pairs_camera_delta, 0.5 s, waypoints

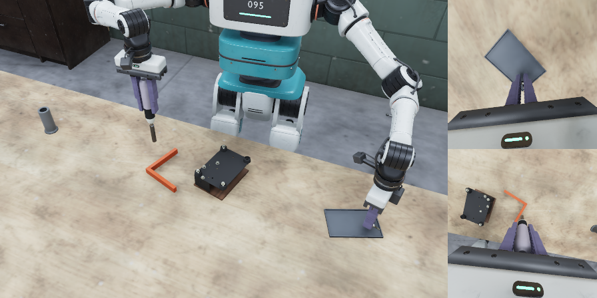R -220 -123 1128, 1 72 69, -95 -21 23, 30. L 406 204 1081, 0 73 68, 60 -55 58, 8. Base. Camera 918, -1 -73 -68

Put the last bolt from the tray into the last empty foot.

R: position x=+0 y=-1 z=-1 rotation rx=+0.0 ry=+0.0 rz=+0.0 grip=-29 | L: position x=-84 y=-53 z=+1 rotation rx=+9.3 ry=-10.4 rz=+9.5 grip=-8 | base forward=+0 left=+0 turn_left=+0.0
